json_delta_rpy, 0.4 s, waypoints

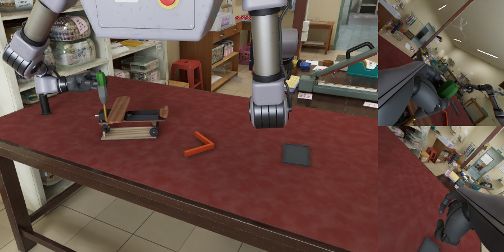R 451 -299 1002, 0 0 -100, 100 0 0, 5, tips 16 32 108, 22 60 110, 5 44 74, -11 40 66, -27 38 60. L 386 373 1009, -26 -96 -5, -96 26 -8, 27, tips 16 -25 124, 22 -68 125, 5 -67 125, -12 -66 122, -31 -62 110. Base. Camera -733 -234 1391, 88 20 -43, 21 -98 -1

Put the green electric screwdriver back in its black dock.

{"right": {"position": {"x": -0.2, "y": -0.2, "z": 0.0}, "thumb": {"thumb_x": 0.0, "thumb_y": -0.4, "thumb_z": 0.0}, "index": {"index_x": 0.3, "index_y": 0.0, "index_z": 0.0}, "middle": {"middle_x": 0.0, "middle_y": 0.0, "middle_z": -0.3}, "ring": {"ring_x": -0.1, "ring_y": -0.2, "ring_z": -0.3}, "little": {"little_x": 0.0, "little_y": 0.0, "little_z": 0.1}}, "left": {"position": {"x": -1.0, "y": -0.3, "z": 6.7}, "rotation": {"roll": 0.2, "pitch": 0.2, "yaw": 0.1}, "grip": 0.13, "thumb": {"thumb_x": 1.2, "thumb_y": -31.9, "thumb_z": -12.0}, "index": {"index_x": -1.0, "index_y": 20.0, "index_z": -6.9}, "middle": {"middle_x": 0.0, "middle_y": 9.8, "middle_z": -3.5}, "ring": {"ring_x": -2.0, "ring_y": 5.0, "ring_z": -1.1}, "little": {"little_x": -1.0, "little_y": 0.2, "little_z": 0.0}}, "base": {"forward": 0.1, "left": 0.2, "turn_left": 0.0}}
